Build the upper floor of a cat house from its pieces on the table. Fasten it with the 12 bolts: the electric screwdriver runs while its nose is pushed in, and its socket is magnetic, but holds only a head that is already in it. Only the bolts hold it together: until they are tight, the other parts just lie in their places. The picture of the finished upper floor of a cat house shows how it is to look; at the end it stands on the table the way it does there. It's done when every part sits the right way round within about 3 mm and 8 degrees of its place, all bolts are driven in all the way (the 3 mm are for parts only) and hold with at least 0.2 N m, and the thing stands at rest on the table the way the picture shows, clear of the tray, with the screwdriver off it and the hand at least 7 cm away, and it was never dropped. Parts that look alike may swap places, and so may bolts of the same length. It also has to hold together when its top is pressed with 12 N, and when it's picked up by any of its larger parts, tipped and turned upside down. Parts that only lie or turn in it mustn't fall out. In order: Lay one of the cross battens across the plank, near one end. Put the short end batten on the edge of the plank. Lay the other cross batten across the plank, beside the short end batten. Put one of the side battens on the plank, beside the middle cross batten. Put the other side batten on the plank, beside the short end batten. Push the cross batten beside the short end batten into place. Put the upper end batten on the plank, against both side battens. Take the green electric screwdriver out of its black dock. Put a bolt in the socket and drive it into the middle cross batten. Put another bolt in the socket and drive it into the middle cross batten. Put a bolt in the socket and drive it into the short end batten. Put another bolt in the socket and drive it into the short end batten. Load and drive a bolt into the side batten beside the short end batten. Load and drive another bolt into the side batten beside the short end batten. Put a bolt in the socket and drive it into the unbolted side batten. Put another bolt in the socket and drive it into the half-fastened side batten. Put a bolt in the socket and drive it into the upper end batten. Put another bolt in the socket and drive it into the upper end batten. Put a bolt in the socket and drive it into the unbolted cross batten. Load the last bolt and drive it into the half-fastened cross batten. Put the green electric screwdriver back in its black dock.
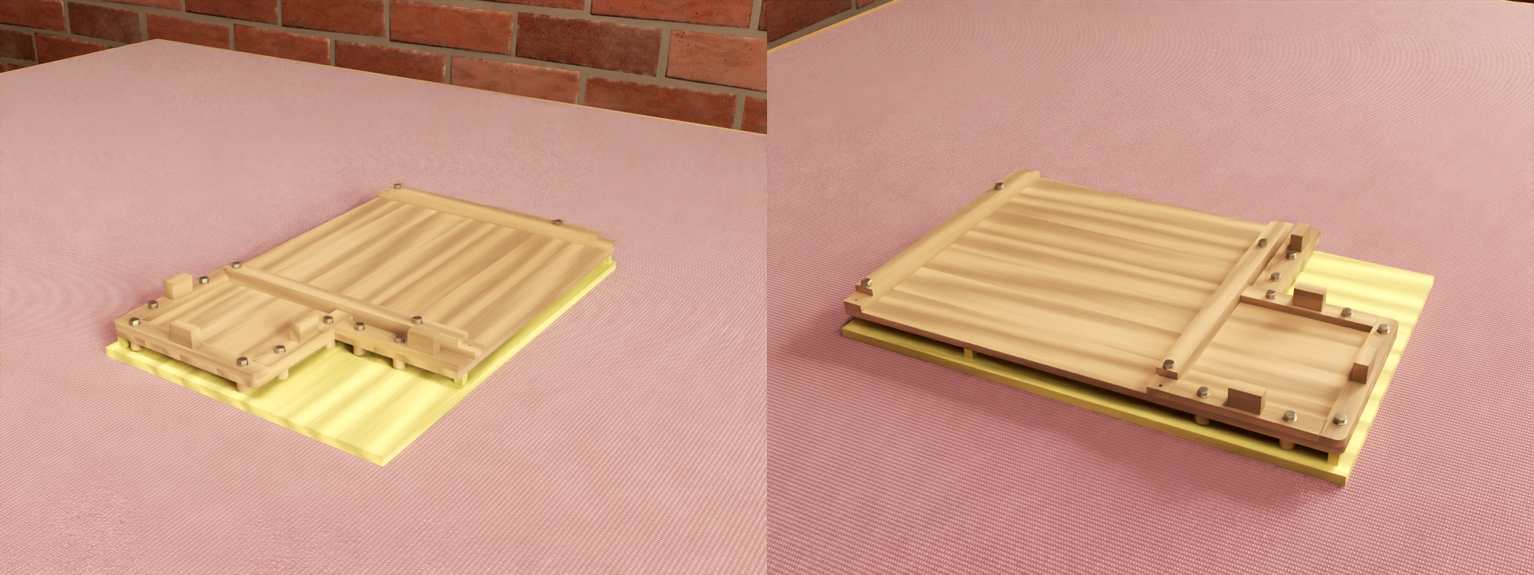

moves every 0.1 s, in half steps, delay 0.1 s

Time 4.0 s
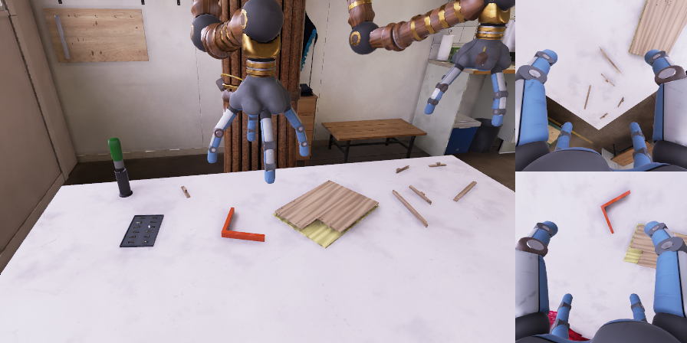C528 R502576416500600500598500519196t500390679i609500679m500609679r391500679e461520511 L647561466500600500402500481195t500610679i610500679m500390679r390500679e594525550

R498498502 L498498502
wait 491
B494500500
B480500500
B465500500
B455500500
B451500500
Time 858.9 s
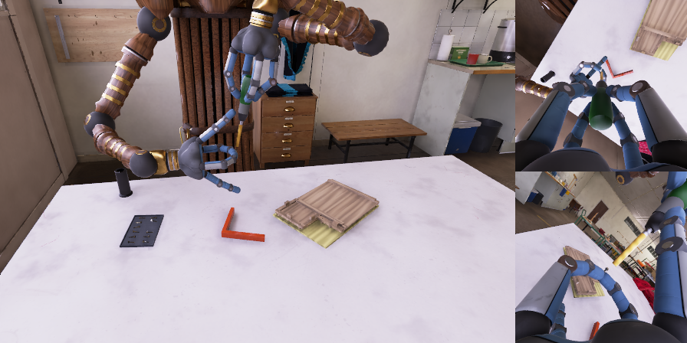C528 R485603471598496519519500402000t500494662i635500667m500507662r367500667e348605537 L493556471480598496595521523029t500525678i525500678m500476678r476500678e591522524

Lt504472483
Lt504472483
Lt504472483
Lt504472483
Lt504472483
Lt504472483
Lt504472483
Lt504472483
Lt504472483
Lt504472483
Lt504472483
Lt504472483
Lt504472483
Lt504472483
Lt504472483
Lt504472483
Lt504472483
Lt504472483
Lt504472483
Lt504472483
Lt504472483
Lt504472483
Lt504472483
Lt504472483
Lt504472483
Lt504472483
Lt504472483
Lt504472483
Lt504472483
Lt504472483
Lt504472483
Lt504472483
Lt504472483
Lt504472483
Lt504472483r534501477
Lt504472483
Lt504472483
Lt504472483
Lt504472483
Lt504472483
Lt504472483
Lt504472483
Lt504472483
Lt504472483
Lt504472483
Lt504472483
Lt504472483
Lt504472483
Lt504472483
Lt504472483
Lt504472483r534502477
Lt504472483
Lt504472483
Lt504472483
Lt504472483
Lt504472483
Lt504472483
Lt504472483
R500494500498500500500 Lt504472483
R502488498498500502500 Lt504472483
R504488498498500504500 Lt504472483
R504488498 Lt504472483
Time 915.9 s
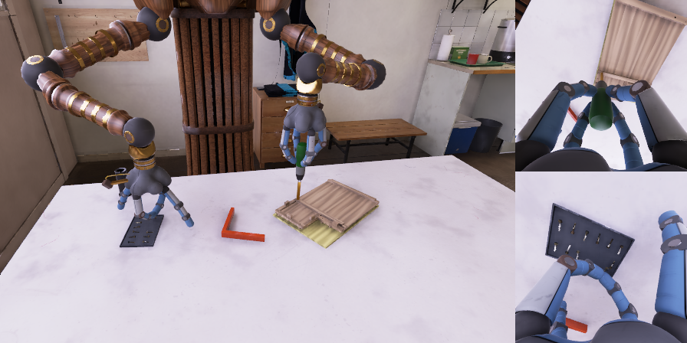C528 R420648450500600500533500595000t500493662i629500670m500507662r371500670e333549500 L537609476499600500597501523029t500525678i524500678m500476678r476500678e606556552

Lt504473483i457501467r535499477
Ri502500499 Lt503473484i458506468m509538473r537494477
Rm500498499r499500499 Lt503474484i460512469m515538474r537489478
Rr499500499 Lt503475484i463517470m521537474r537484477
L498508504t502474484i468517477m520538474r537484477
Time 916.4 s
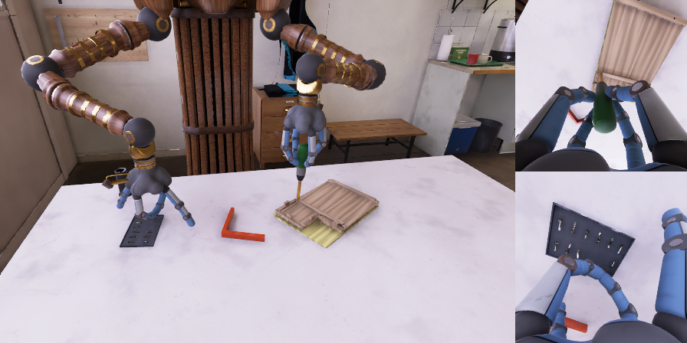C528 R420648450500600501533499595000t500493662i632500668m500507662r369500668e333549499 L537609476499600499597501524028t500524677i518491676m487477677r472509678e606557553

L498508504t502474484i467517476m519538474r537484477
Rr499500500 Lt502473483i464514474
Ri501500499 Lt503472483i460509472m507538473r532491478
Lt503473483i457502472m498537474r529497480
R500498502 Lt503473484i455499471m493537474r527500481
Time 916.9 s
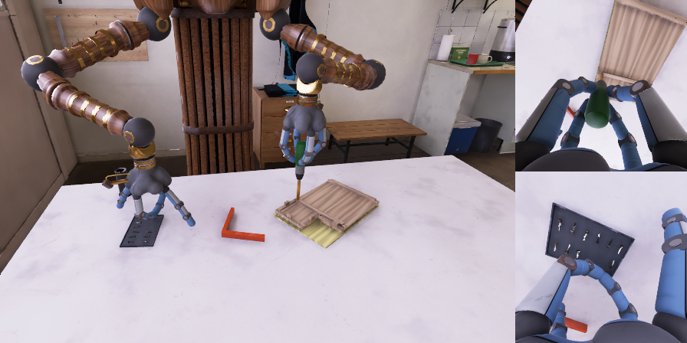C528 R420648450500600501533499595000t500493662i632500668m500507662r367500668e333549499 L536609476499600500597501523028t500525677i530505679m511477677r481496675e606557552

Lt504474484r527501482
Lt504473484i455499471m493537474r527501482
Lt504473483i455499471m493537474
Lt504473483i455498471m493538474r527501481
Lt504473484m493538474r527501481
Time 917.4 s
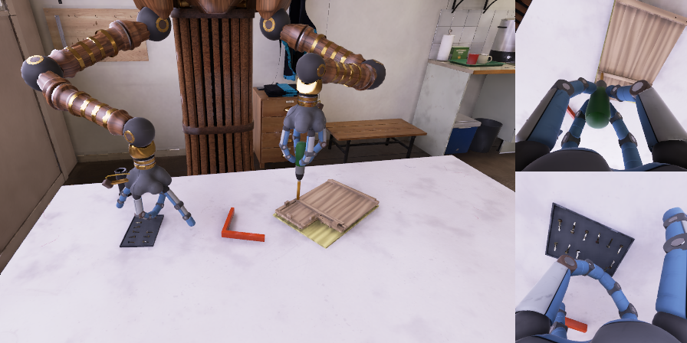C528 R420648450500600501533499595000t500493662i633500667m500507662r367500668e333549500 L536609476499600500597501523029t500525678i529504679m508477677r480497676e606556552

Lt504473484r528501481
Lt504473484i456499471m494538474r528501481
Lt504473483
Lt504473483
Lt504473483
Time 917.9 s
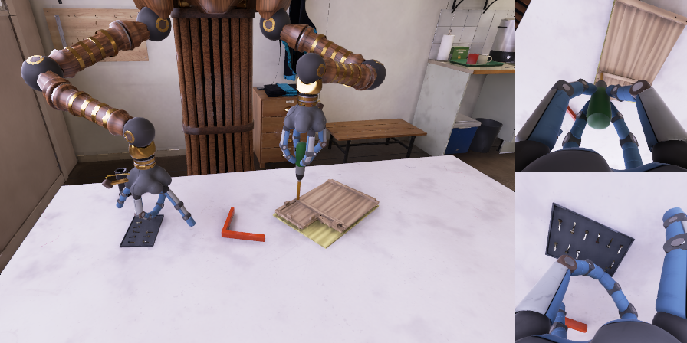C528 R420648450500600501533499595000t500493662i633500667m500507662r367500668e333549500 L536609476499600500597501523029t500525678i528502679m504477677r479499677e606556552

Lt504473483r530500480
Lt504473483i457499471m496538474
Lt504473483r530501480
Lt504473483
Lt504473483m496538474
Lt504472483
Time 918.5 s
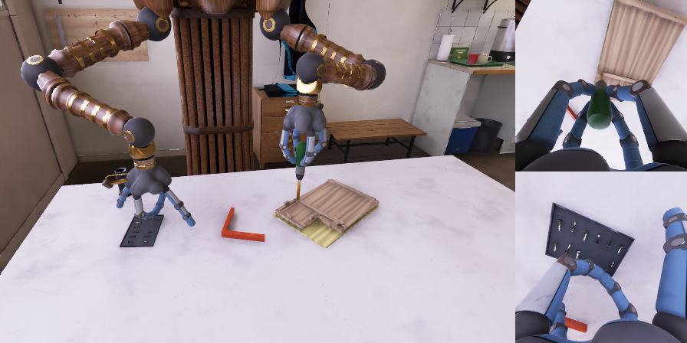C528 R420648450500600501533499595000t500493662i633500667m500507662r367500668e333549500 L536609476499600500597501523029t500526678i527501678m503476677r478500677e606557552

Lt504472483
Lt504472483
Lt504472483
Lt504472483r531499480
Lt504472483i457502471
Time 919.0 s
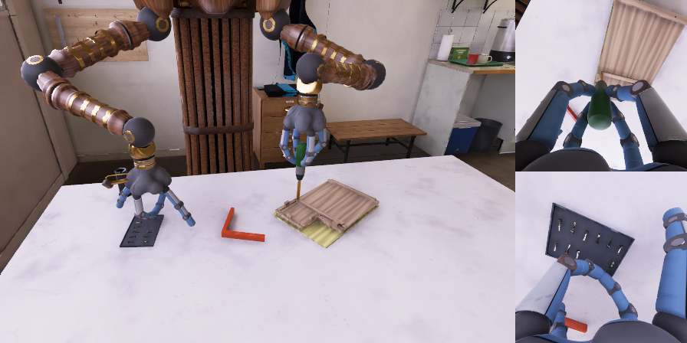C528 R420648450500600501533499595000t500493662i633500667m500507662r367500668e333549500 L536609476499600500597501523030t500526678i526500678m501476678r477501677e606557552

Lt504472483
Lt504472483i458502472r531498480
Lt504472483
Lt504472483
Lt504472483i458503472
Lt504472483
Lt504472483
Lt504472483
Lt504472483
Lt504472483r531497481
Lt504472483m499538474
Lt504472483
Lt504472483
Lt504472483
Lt504472483i458504472
Lt504472483
Lt504472483
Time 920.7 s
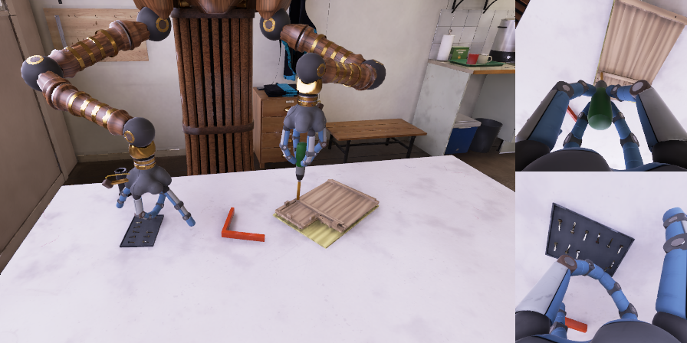C528 R420648450500600501533499595000t500493662i633500667m500507662r367500668e333549500 L536609476499600499597501523030t500526678i526500678m501476678r477501677e606557552

Rm499498499 Lt504472483r530497481
Lt504472483
Lt504472483
Lt504472483
Lt504472483
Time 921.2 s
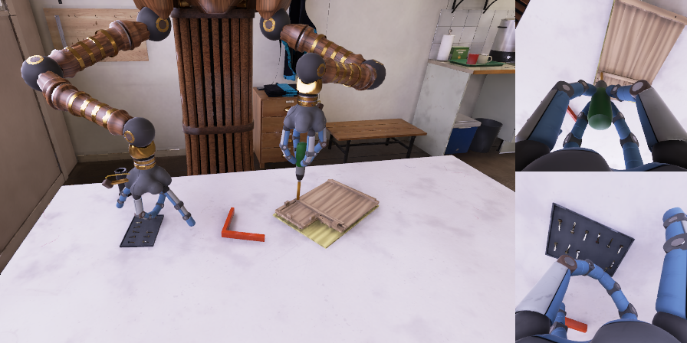C528 R420648450500600501533499595000t500493662i633500667m500506662r367500668e333549500 L536609476499600499597501523029t500526678i526500678m501476678r477500677e606557552

Lt504472483i458503471
Lt504472483
Lt504472483
Rm500499499 Lt504472483
Lt504472483
Lt504472482
Lt504472482
Lt504472482r530498481
Lt504472483
Lt504472483
Lt504472482
Lt504472482
Lt504472482
Lt504472482
Lt504472482
Lt504472482
Lt504472482
Lt504472482
Lt504472482
Lt504472482
Lt504472482m498537474
Lt504472482
Lt504472482
Lt504472482
Lt504472482
Lt504472482m497538474
Lt504472482
Lt504472482
Lt504472482
Lt504472482
Lt504472482
Lt504472482
Lt504472482
Lt504472483
Lt504472483
Rm501498499 Lt504472483
Lt504472483
Lt504472483
Lt504472483
Lt504472482r530498482
Lt504472482
Lt504472483
Lt504472483
Lt504472483
Lt504472482
Lt504472482
Lt504472482
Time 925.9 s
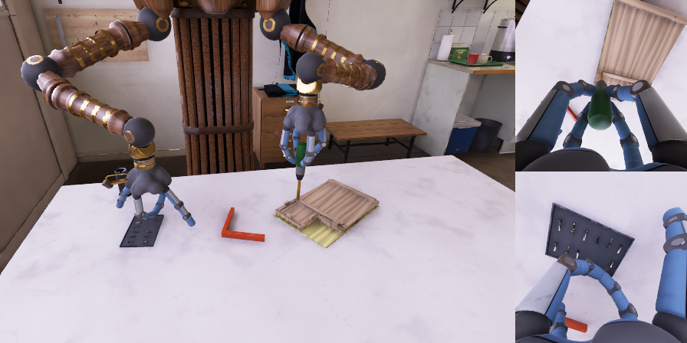C528 R420648450500600501533499595000t500493662i633500667m500506662r367500668e333549500 L536609476499600499597501523029t500526678i526500678m501476678r477500677e606557552

Lt504472482i457504471
Rm500499499 Lt504472482
Lt504472482
Lt504472482
Lt504472482
Lt504472482
Lt504472482
Lt504472482
Lt504472482
Lt504472482
Lt504472482
Lt504472482
Lt504472482
Lt504472482
Lt504472482
Lt504472482
Lt504472482
Lt504472482
Lt504472482r529497482
Lt504472482
Lt504472482
Lt504472482
Lt504472482
Lt504472482
Lt504472482
Lt504472482
Lt504472482i457504470
Lt504472482
Lt504472482
Lt504472482
Lt504472482
Lt504472482
Lt504472482
Lt504472482
Lt504472482
Lt504472482
Lt504472482
Lt504472482
Lt504472482
Lt504472482
Lt504472482
Lt504472482
Lt504472482
Lt504472482
Lt504472482
Lt504472482
Lt504472482
Lt504472482
Lt504472482
Lt504472482
R504494504 L500506504t504472482m497537474e500494498
R513484505 Lt504472482r529498483e504484496
R527466511 L504502502500500502500t504472482e508480499
R542448520 L508500503500500504500t504472482e513480507
R552438521502506498500 L519500506499500510500t504472482
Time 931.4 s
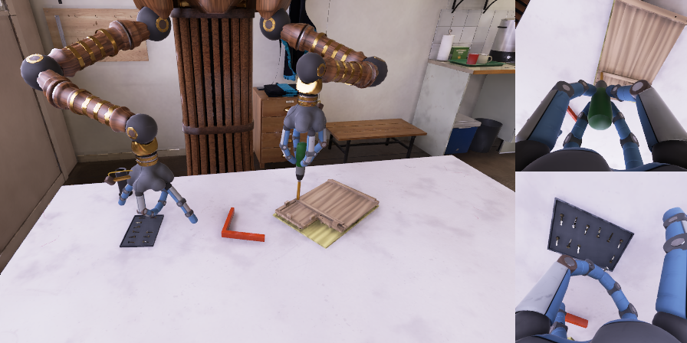C528 R422646450500600501533499595000t500493662i633500667m500506662r367500668e334548498 L536609476499600499597502523030t500526678i526500678m501476678r477500677e608553553

R554438518506512495500 L529500509496500519500t504471482
R554446516511522489500 L537504510495500525500t504471481e523530566
R548458515518536482500e510514499 L543508511495500529500t504471482
R542470514524548475500 L546510513495500531500t504471482
R539478512527556471500 L547514511493500533500t504471482
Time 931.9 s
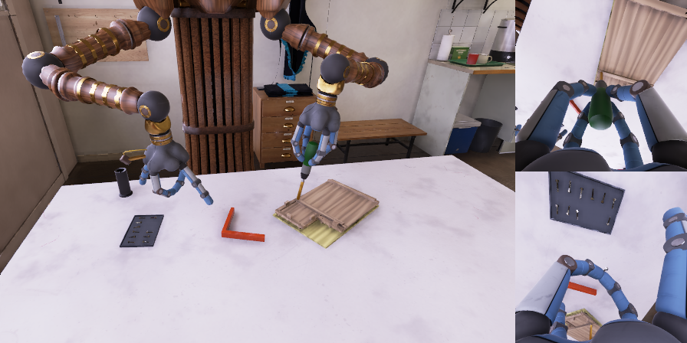C528 R438629456509599508549489587000t500493662i633500667m500506662r367500668e338546495 L544609477480598496595521522030t500526678i526500678m501476678r477500677e613557567

R538484514533560470500 L545516509493500531500t504471482
R536484514535558472500e491558531 L537514510495500527500t504471482
R534482513538554476500 L525504507496498519500t504471482
R535480510540550478500 L515492504499498510500t504471482
R536482512542550477500 L502476504500500504500t504471482r530497482
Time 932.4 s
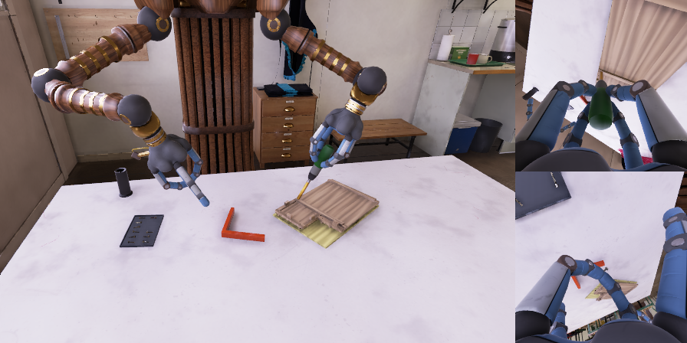C528 R449624459538590522577456546000t500493662i633500667m500506662r367500668e335561503 L554611479456589491587545520030t500526678i526501678m501476678r476501678e614569584

R534484516544548477500e502558536 L492462503t504471482e507482489
R534484518546546477500 L478448500t504471482
R534482516548544479500 L468436499t504471481
R536484514552540478500e514556535 L455428497t504471482e506466463
R536484514554538480500 L445420494t504471482
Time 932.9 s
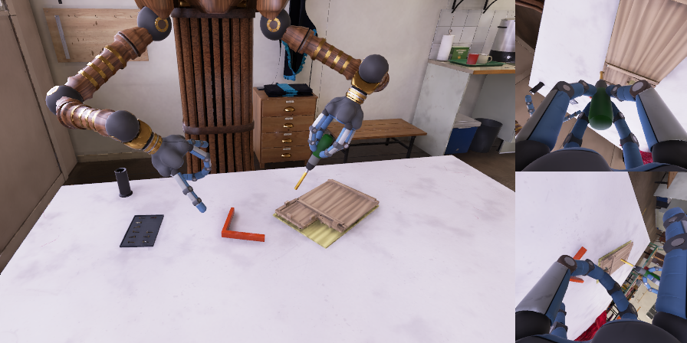C528 R461617464570564531571433478000t500493662i633500667m500506662r367500668e336577513 L551600479454588491586547521030t500526678i526500678m500476678r476501678e615565581

R536482514556536480500 L435422491502500498500t504471481
R534482515556534480500 L426430490504502496500t504471481e495450430
R536484516560530480500 L414434489503502492500t504471482
R540482518564528477500e531558541 L402434488505502489500t504471482
R540482518564524477500 L398438489505502487500t504471481e467432397
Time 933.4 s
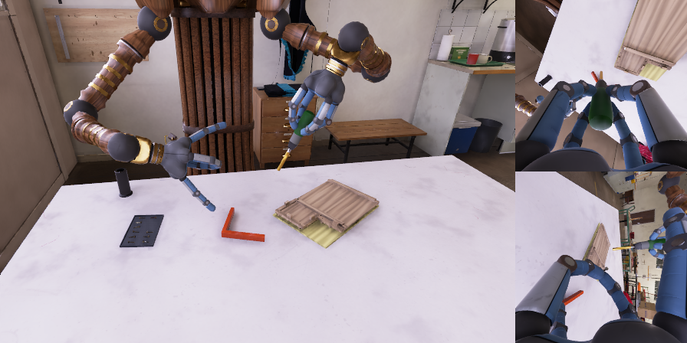C528 R473611467590532531543452424000t500493662i633500667m500506662r367500668e341592524 L532580476458590493588543521030t500526678i526501678m500476678r476500678e615551564

R538486518562520477500m499499499 L398440491504502485500t504471481
R532486519552516480500 L403442492502500486500t504471481e452430405
R526486515541514486500 L409442494501500488500t504471481
R519484510525510491500 L419444495501500488500t504471481r530497481e446434423
R511484509512504495500e507512505 L427450494501500488500t504471481
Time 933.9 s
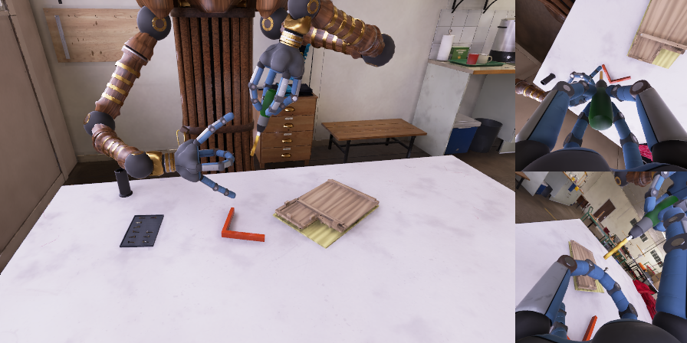C528 R483606471598500521521495402000t500493662i633500667m500506662r367500668e348605537 L505564473471596497593529522030t500526678i525501678m500476678r476500678e603531537

R505486506 L443462492499500492500t504471481e454454449
R502490502m500499499 L463476496500500496500t504471481
L484484500t504471481
R502498504 L496494504498500500500t504471481
L502496504t504471481
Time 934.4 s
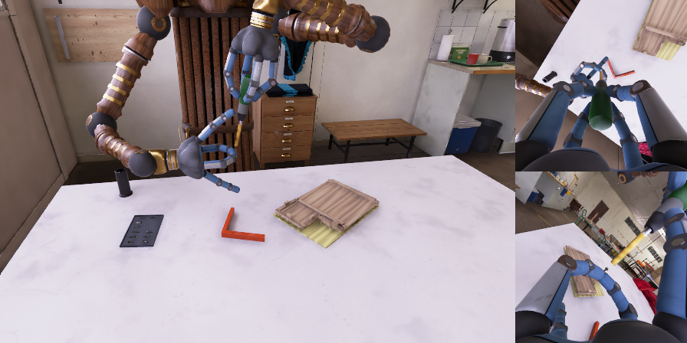C528 R484603471598497520520500402000t500493662i633500667m500507662r367500668e349606538 L492556471478598497595522522029t500526678i525501678m500476678r476500678e592519525

Lt504471481
Lt504471481
Lt504471481
Lt504471481
Lt504471481
Lt504471481
Lt504471481
Lt504471481
Lt504471481
Lt504471481
Lt504471481
Lt504471481
Lt504471481
Rm501499499 Lt504471481
Lt504471481
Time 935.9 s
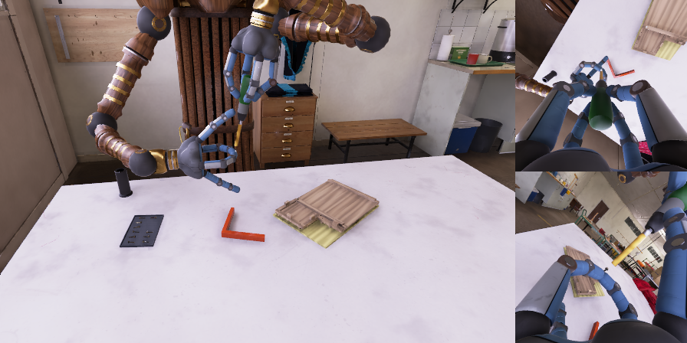C528 R484603471598497520520500402000t500493662i633500667m500507662r367500668e349606538 L492556471478598496595522522029t500526678i525501678m500476678r476500678e592520525

Lt504471481
Lt504471481
Lt504471481
Lt504471481
Lt504471481
Lt504471481
Lt504471481
Lt504471482
Lt504471482i458505471
Lt504471482
Lt504471482
Lt504471482m499537475r530498481
Lt504471482
Lt504471482i458504471
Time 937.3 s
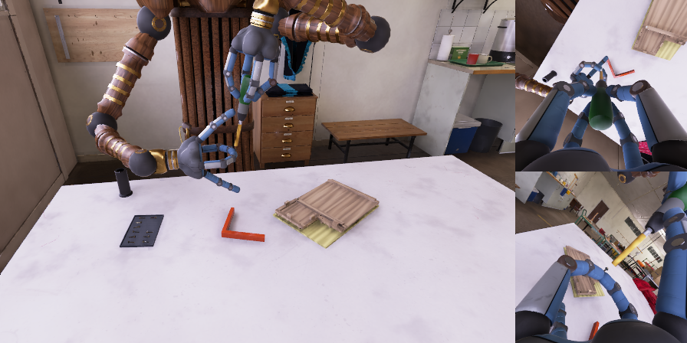C528 R484603471598497520520500402000t500493662i633500667m500507662r367500668e349606538 L492556471478598496595522522029t500526678i525501678m501476678r476500678e592520525

Lt504471482m498537474
Lt504471481
Lt504471481
Lt504471482
Lt504471482
Lt504471482
Lt504471482
Lt504471482
Rm500499499 Lt504471482
Lt504471482
Lt504471482
Lt504471482r531498481
Lt504471482
Lt504471482
Lt504471482
Lt504471482
Lt504471482r531499481
Lt504471482
Lt504471482
Lt504471482
Lt504471482
Lt504471482
Lt504471482
Lt504471482
Lt504471482
Lt504471482
Lt504471482
Lt504471482i458503471
Lt504471481
Lt504471482
Lt504471481
R500494502502500500500 Lt504471481
R500490500502500502500 Lt504471481r531499480
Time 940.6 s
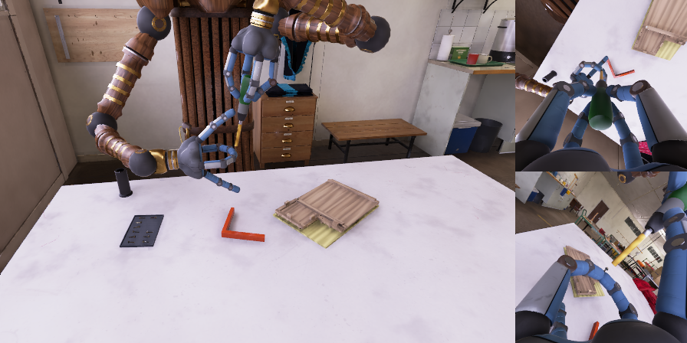C528 R484603471598497520520500402000t500493662i633500667m500507662r367500668e349606538 L492556471478598496595522522030t500526678i525501678m501476678r476500678e592520525

R500488498500502504500 Lt504471481
R500490498 Lt504471481
R500494502500500502500 Lt504471482
R502494502 Lt504471482
R502494502 Lt504471481
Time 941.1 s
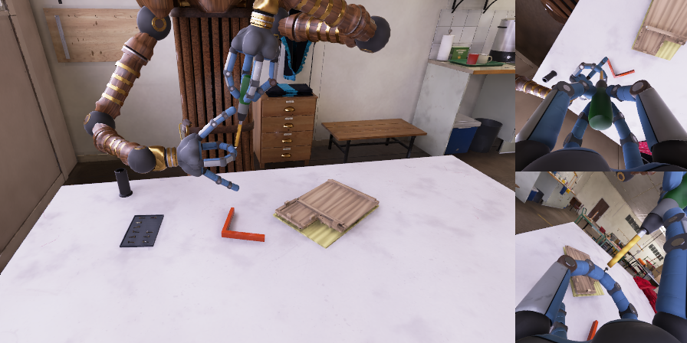C528 R484601470598498519519501402000t500493662i633500667m500507662r367500668e347604537 L492556471478598496595522522030t500526678i525501678m501476678r476500678e592520525

R502494504 Lt504471481
R500494504 Lt504471481
R500494502 L500496502502492500500t504471482
R502494502 L500496504508466501500t504471482
R502494502 L500498504512440503500t504471482e502492502
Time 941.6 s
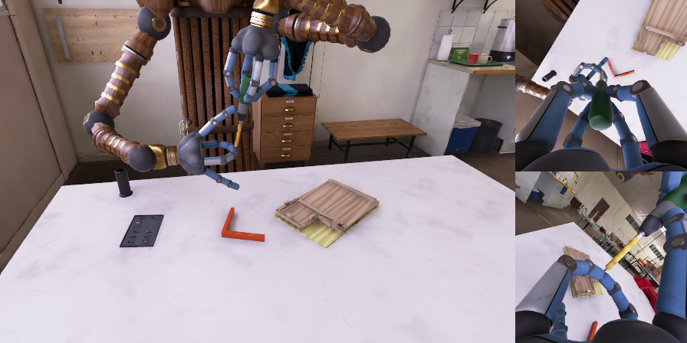C528 R485600470598499519519501402000t500493662i633500667m500507662r367500668e347604536 L492556471478598496595522523030t500526678i525501678m501476678r476500678e592519525

R502494502 L500498504514424502500t504471482
R502494502m500498499 L500496504516416502500t504471482e502482502
R502494502 L500496504518412502500t504472482
L500498502519410504500t504471482i457504470e500484500
R500496504t500502499e499502492 L500500502519408504500t504471481
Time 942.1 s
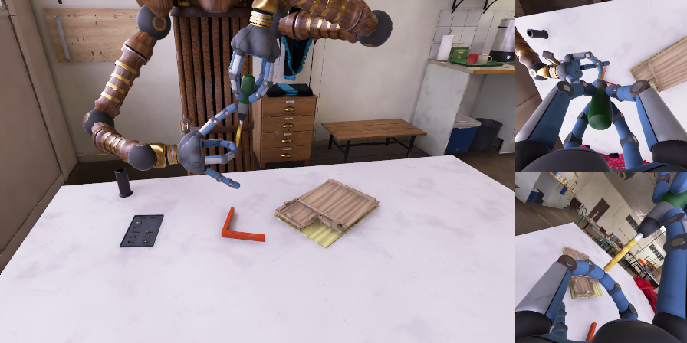C528 R485599470598499519519501402000t500493662i633500667m500507662r367500668e347603536 L492556471480598495552515584030t500526678i526501678m501476678r476500678e593515525

R500496504 L500498504519410504500t504471482e500482500
R502494502e499504490 L500498504516424502500t504471482i458503470
Rt500502498 L500494502510446503500t504471481i457503470e498486500
R500498504 L498500502500496502500t504471481
L500496502490552499500t504471481i457503469r530499481
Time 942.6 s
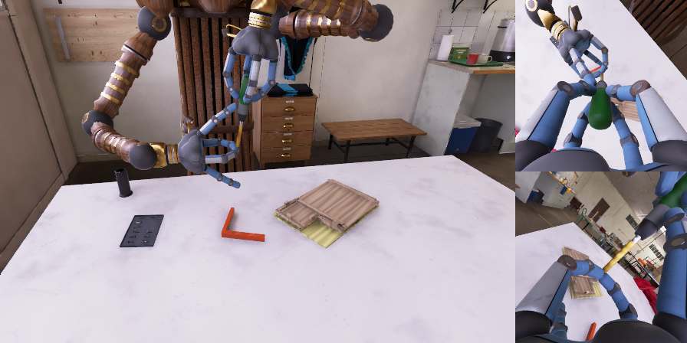C528 R486598470598499519519501402000t500493663i633500667m499508663r367500668e347604535 L492557471481598495480501598030t500526678i526501678m501476678r477500677e593511526

L500500504484582500500t504471482i458503470e498524496
Re506500495 L498500502482588500500t504471482
R502498504m501498498 L500500502482588498500t504471482i457503470e496522496
Re501504494 L500500502482588498500t504472482
L498496502482586500500t504472482
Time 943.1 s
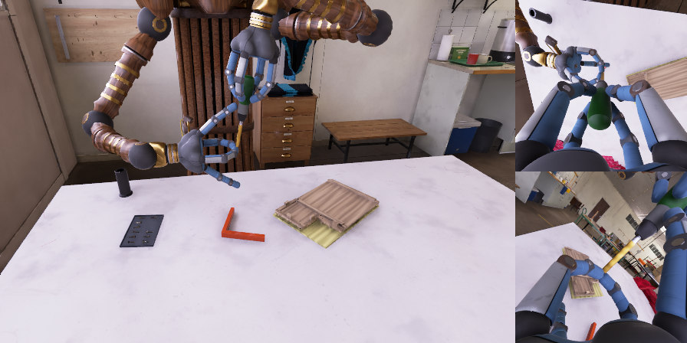C528 R486598471598499519519501402000t500493663i633500667m500508663r367500668e346605535 L492557471479598496547514587030t500525678i526501678m501476678r476500677e593515526

L498498504482586500500t504472482i458503471
Rm501497499 L498502504482588498500t504472483
R500494502 L500498502482586498500t504472483e493514495
L498498502492536499500t504472483
R500496502 L498500502506468501500t504472483
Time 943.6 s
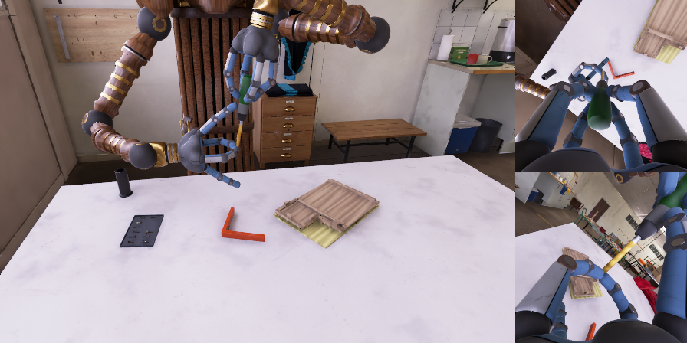C528 R486598471598499519519501402000t500493663i633500667m500508663r367500668e347603535 L492556471478597497594522527029t500525678i525500678m501476678r476500678e592520525

R500496502 Lt504472483
L500500502498508500500t504472483
L500500502494524501500t504472483
Lt504472483
Lt504472483
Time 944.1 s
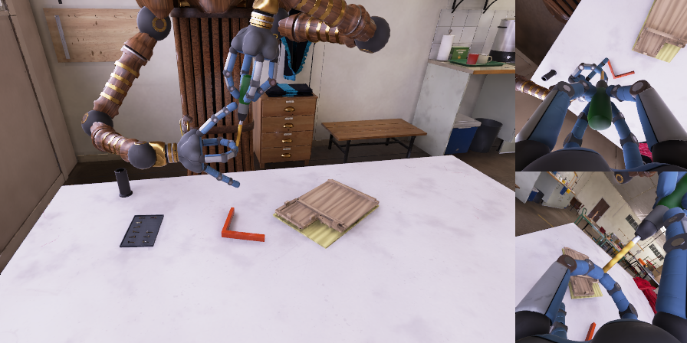C528 R485598470598499519519501402000t500493663i633500667m500507663r367500668e347603535 L492556471478598497595522523029t500525678i525500678m501476678r476500678e592520525

Lt504472483
Lt504472483
Lt504472483
R500498502 Lt504472483
R500504502 Lt504472483
R500506502 Lt504472483
R500508502 Lt504472483i458503470
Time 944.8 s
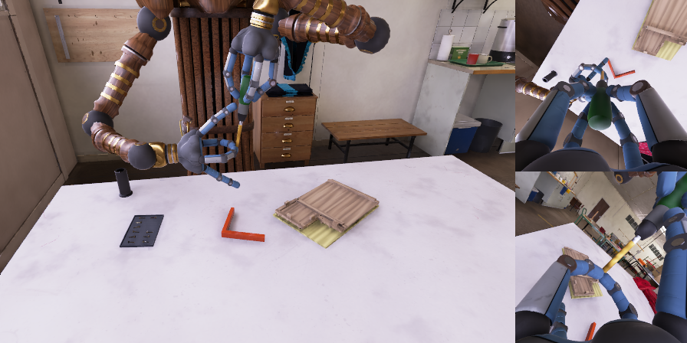C528 R485598470598498519519501402000t500493663i633500667m500507663r367500668e347603535 L492556471478598497595522522030t500525678i525501678m501476678r476500678e592520525

R498508502 Lt504472483
R500506502 Lt504472483
Lt504472482
Rm499498498 Lt504472482
Lt504472482
Lt504472482
Lt504472482m499538474
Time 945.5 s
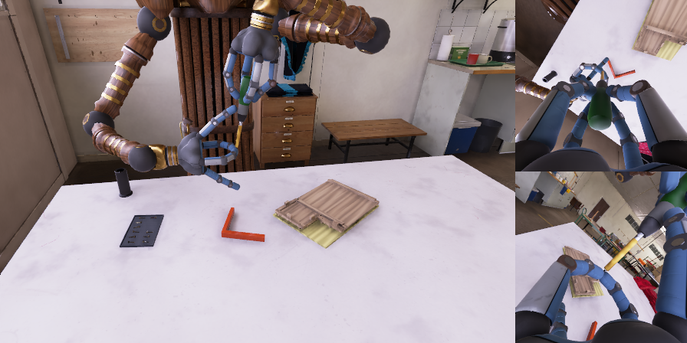C528 R485600470598499519519501402000t500493663i633500667m501508663r367500668e347604536 L492557471478597497595522522030t500525678i525501678m501476678r476500678e592520525

Lt504472482
Lt504472482
Lt504472482
Lt504472482
Lt504472482
Rm499497499 Lt504472482
Lt504472482m499538473
Lt504472482
Lt504472482
Lt504472482
Lt504472482
Lt504472482
Rm498498498 Lt504472482
Lt504472482
Lt504472482
Rm500498498 Lt504472482
Lt504472482
Lt504472482
Lt504472482
Lt504472482
Lt504472482
Lt504472482
Lt504472482
Lt504472482
Lt504472482
Lt504472482
Lt504472482
Lt504472482
Lt504472482
Lt504472483
Lt504472483
Lt504472483
Lt504472483
Lt504472483
Lt504472483
Lt504472483
Lt504472483
Lt504472483
Lt504472483
Lt504472483
Lt504472483
Lt504472483
Lt504472483
Rt500502499 Lt504472483
Lt504472483r530500482
Lt504472483
Lt504472483i457502470
Lt504472483i457502469r530500481
Lt504472482
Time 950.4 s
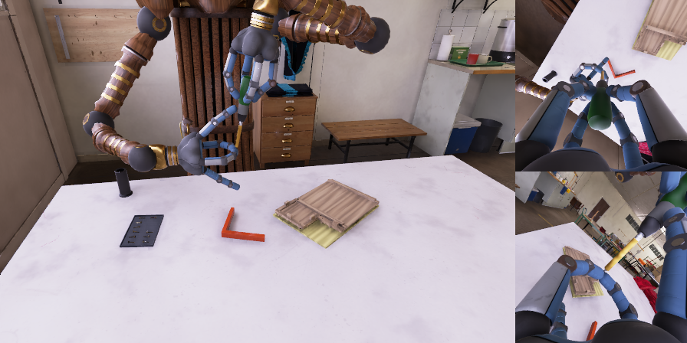C528 R485600470598499519519501402000t500493663i633500667m500508663r367500668e347604536 L492557471478597497595522522030t500525678i525500678m501476678r476500678e592520525

Lt504472482
Rm501497498 Lt504472483
Lt504472483
Lt504472483
Lt504472483
Lt504472483
Rm500497498 Lt504472483
Lt504472483
Lt504472483i457503470
Lt504472483
Lt504472483
Lt504472483i458503470r530499481
Lt504472483
Lt504472483
Lt504472483
Lt504472483
Lt504472483
Lt504472483
Lt504472483
Lt504472483
Lt504472483
Lt504472483
Lt504472483
Lt504472483
Lt504472483
Lt504472483
Lt504472483
Lt504472483m500539472
Lt504472483
Lt504472483
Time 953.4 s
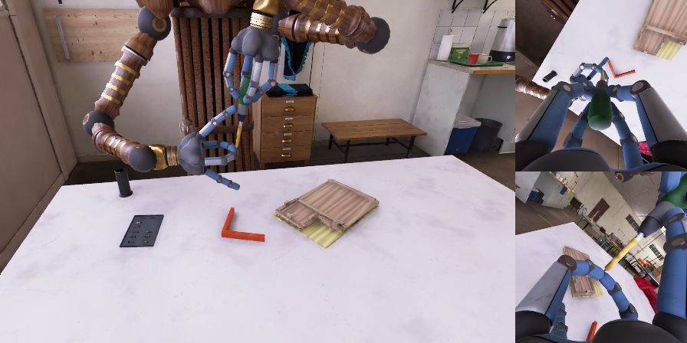C528 R485600470598499519519501402000t500493663i633500667m500508663r367500668e347604536 L492556471478597497595522522030t500525678i525500678m500476678r476500678e592520525

Lt504472483
Lt504472483
Lt504472483
Lt504472483
Lt504472483
Lt504472483
Lt504472483
Lt504472483
Lt504472483
Lt504472483
Lt504472483
Lt504472483
Lt504472483
Lt504472483
Lt504472483
Lt504472483
Lt504472483
Lt504472483
Rt500501499m500498499 Lt504472483
Rt500501500m500499500 Lt504472483
Rt500499500m500501500 Lt504472483
Rt500498500m500502500 Lt504473483
Rt500497500m500503500 Lt504473483
Rt500497500m500504500 Lt504472483
Rt500497500 Lt504472483
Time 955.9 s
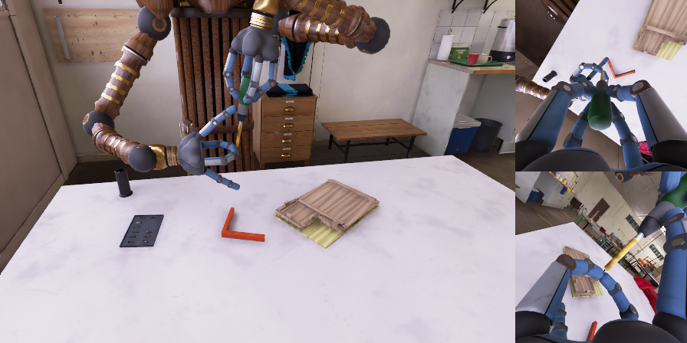C528 R485600470598499519519501402000t500491663i633500667m500509663r367500668e347604536 L492556471478597497595522522030t500526678i525501678m501476678r476500678e592520525

Lt504472483
Lt504472483
R498498504i505500497r495500496 Lt504472483i458503471
R496498504i508500494r491500493 Lt504472483
R492498503i509500493r490500492 Lt504472482
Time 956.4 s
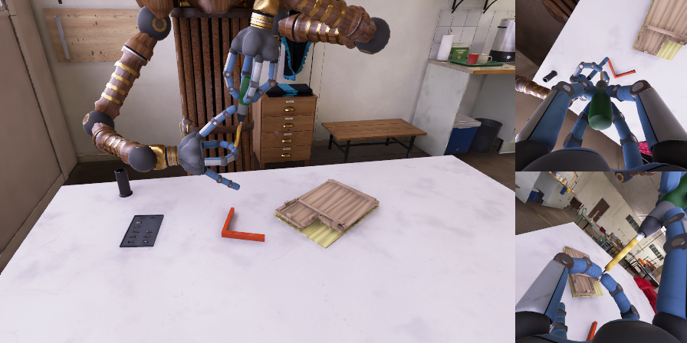C528 R485600470598499519519501402005t500488663i635500666m500512663r366500667e347604536 L492556471478597497595522522030t500526678i525501678m501476678r476500678e592521525

R486498499i507500494r492500494 Lt504472482
R474498497i505500496r495500496 Lt504472482
R459500494500500502500e480490500 Lt504472483
R445504492499498508500i502500499r499500499 L502498502500500498500t504472483
R436510485498496518500 L510502499t504472482
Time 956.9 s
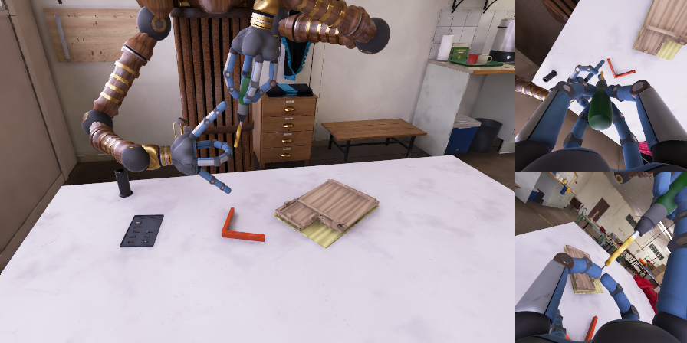C528 R479600469598499519519502402005t500488663i645500658m500512663r354500658e344603538 L492557471478597497595523522030t500526678i525501678m501476678r476500678e592521525

R429520473498496534500e439424456 L524514495500500498500t504472482
R426530468497494549500i501500499r498500498e437404438 L543526491500500496500t504472482
R426536462496492557500e461416438 L563536485499500494500t504472482e525514526
R427540457493494563500e484436443 L575542482499498494500t504472482i458503470
R427544454491498569500e494434440 L582540479499498494500t504472482
